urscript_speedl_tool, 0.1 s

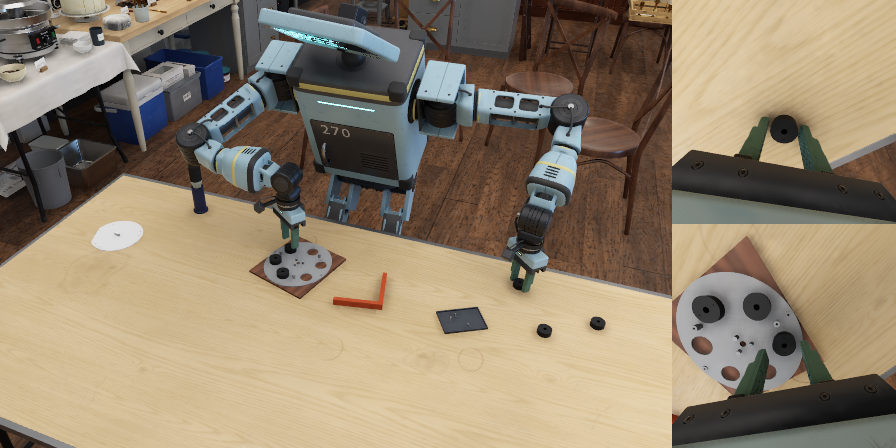R -137 1038 1378, 0 100 0, -54 -1 84, 45. L 505 1072 1225, 0 100 0, -38 0 92, 42. Base. Camera 1090, 0 58 81, 100 0 0

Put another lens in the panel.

speedl(in_tool([-0.004, -0.002, -0.032, 0.00, 0.00, 0.00]), a=5) # right
rq_move(151) # right
speedl(in_tool([0.000, 0.000, 0.000, 0.00, 0.00, 0.00]), a=5) # left
rq_move(208) # left
set_base([0.000, 0.000, 0.00])
